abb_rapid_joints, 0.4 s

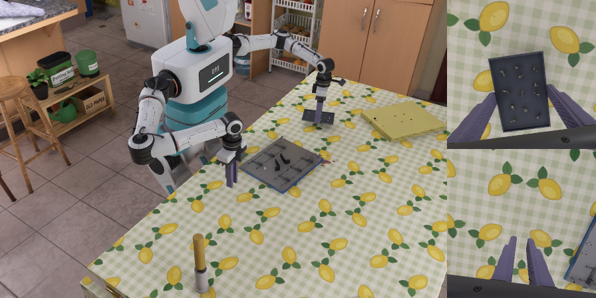R joints 79 60 -77 118 -94 95 55, 400 -258 119, 0 0 -100, -4 100 0, 20. L joints 63 72 -68 96 81 -87 42, 437 433 53, 0 0 -100, 32 -95 0, 96. Torso joints 316. Base. Camera 1045 -1211 1153, -46 65 -61, 82 57 -2
T_ROB_R: MoveAbsJ [78.9,59.5,-77.3,117.9,-93.9,95.4,54.9], vmax, fine, tool0;
T_ROB_R: g_MoveTo 19.6;
T_ROB_L: MoveAbsJ [62.8,71.8,-68.5,96.2,81.4,-86.6,41.7], vmax, fine, tool0;
T_ROB_L: g_MoveTo 95.8;
Set_torso [315.6];
Set_base [0.0,0.0,0.0];

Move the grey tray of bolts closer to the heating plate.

T_ROB_R: MoveAbsJ [79.1,59.7,-77.1,118.0,-93.6,95.7,54.9], vmax, fine, tool0;
T_ROB_L: MoveAbsJ [66.7,62.9,-71.4,95.8,79.7,-88.7,49.8], vmax, fine, tool0;
T_ROB_L: g_MoveTo 85.8;
Set_torso [313.3];
Set_base [-0.2,0.0,0.0];
